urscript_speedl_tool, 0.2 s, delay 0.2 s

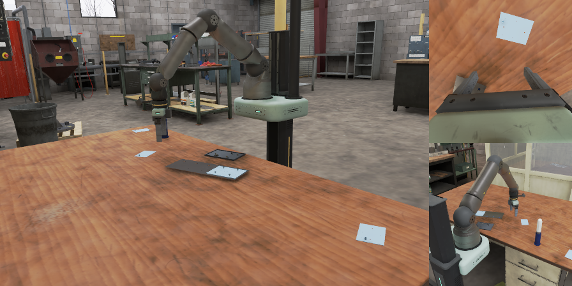R -236 355 1470, -1 100 0, 4 0 100, 104. Base. Camera 1209, -1 26 97, 100 3 0

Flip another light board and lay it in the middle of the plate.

speedl(in_tool([0.103, 0.035, 0.051, -0.02, -0.04, 0.49]), a=5)
rq_move(13)
set_base([0.000, 0.000, 0.00])
